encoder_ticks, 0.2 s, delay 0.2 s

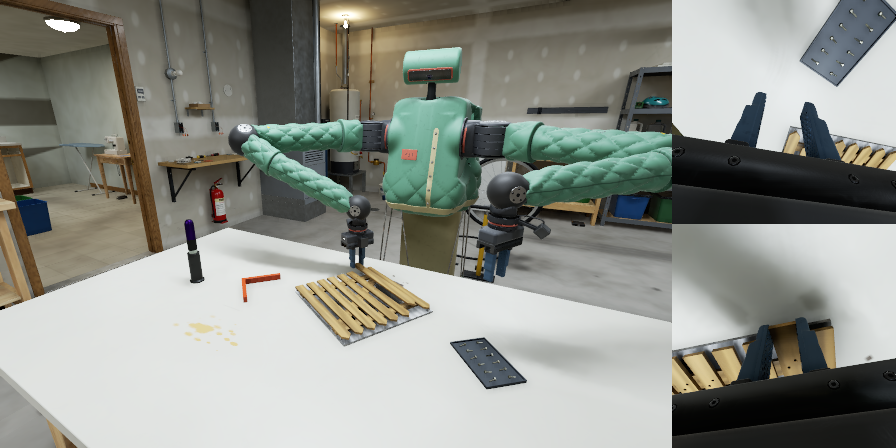R joints 93 40 -125 136 -114 66 42, 462 -120 40, 0 0 -100, -86 52 0, 26. L joints 87 67 -97 125 -97 83 118, 614 329 173, 0 0 -100, 86 -51 0, 38. Torso joints 677. Base. Camera 1445 339 539, -83 -46 -31, -48 87 0
3106,2508,625,3600,750,2802,2523,26,3039,2814,950,3471,947,2991,3388,38,677,0,0,2048

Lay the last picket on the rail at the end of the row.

3097,2507,623,3594,740,2799,2522,1,3039,2814,950,3471,947,2991,3388,38,677,0,0,2048
